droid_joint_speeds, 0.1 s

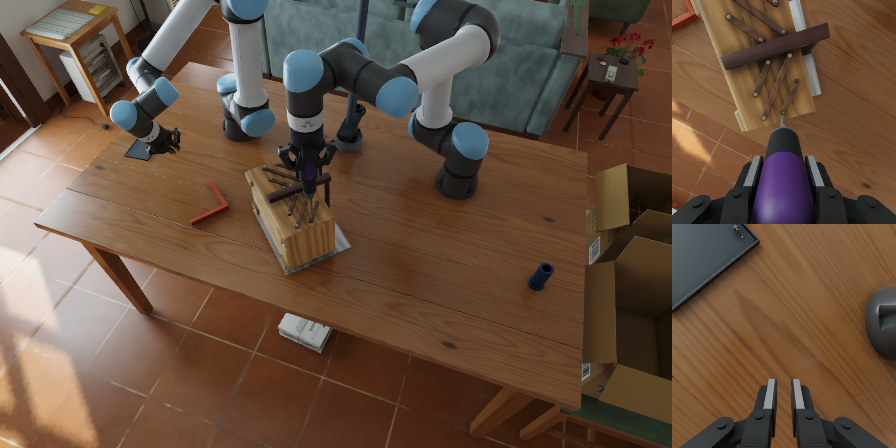R joints -37 -4 132 105 107 -84, 323 -539 96, -47 -1 -88, -68 64 36, 12. L joints 24 11 71 82 90 54, 524 64 395, 0 0 -100, -50 87 0, 35. Camera 1204 375 1169, -57 -20 -80, -34 94 0

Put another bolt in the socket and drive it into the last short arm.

[-0.81, -0.47, 0.44, 0.64, -0.06, -1.40, 0.86, 0.00, 0.00, 0.00, 0.00, 0.00, 0.00, 0.70]
